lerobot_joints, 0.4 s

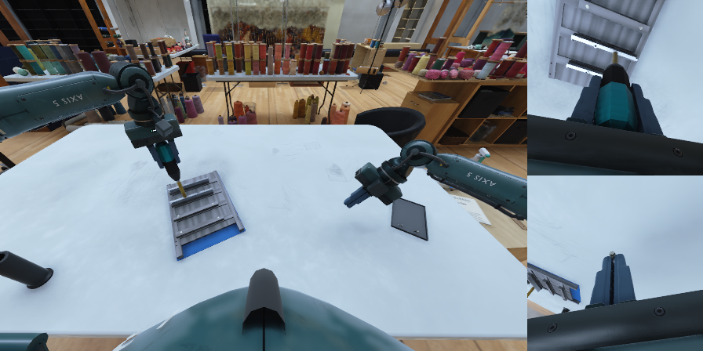R joints 64 65 -71 96 -74 72 59, 457 -263 75, 0 51 -86, -56 -71 -43, 2. L joints 103 48 -97 88 -82 93 -107, 512 270 193, 1 0 -100, -55 84 0, 34. Torso joints 321. Base. Head 0 42. Camera 112 0 496, 74 0 -67, 0 -100 0
{"right_j1.pos": 63.7, "right_j2.pos": 64.6, "right_j3.pos": -70.6, "right_j4.pos": 96.0, "right_j5.pos": -73.9, "right_j6.pos": 72.2, "right_j7.pos": 58.5, "right_grip.pos": 1, "left_j1.pos": 102.7, "left_j2.pos": 47.9, "left_j3.pos": -96.9, "left_j4.pos": 87.9, "left_j5.pos": -82.0, "left_j6.pos": 92.7, "left_j7.pos": -106.9, "left_grip.pos": 31, "t1.pos": 320.9, "forward.pos": 0.0, "left.pos": 0.0, "turn_left.pos": 0.0, "pan.pos": 0.1, "tilt.pos": 42.0}

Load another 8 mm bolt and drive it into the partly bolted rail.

{"right_j1.pos": 58.7, "right_j2.pos": 58.1, "right_j3.pos": -66.8, "right_j4.pos": 95.5, "right_j5.pos": -66.4, "right_j6.pos": 65.1, "right_j7.pos": 19.1, "right_grip.pos": 0, "left_j1.pos": 102.5, "left_j2.pos": 47.9, "left_j3.pos": -96.9, "left_j4.pos": 87.9, "left_j5.pos": -82.0, "left_j6.pos": 92.6, "left_j7.pos": -107.6, "left_grip.pos": 0, "t1.pos": 318.4, "forward.pos": 0.0, "left.pos": 0.2, "turn_left.pos": 0.0, "pan.pos": 0.1, "tilt.pos": 41.9}
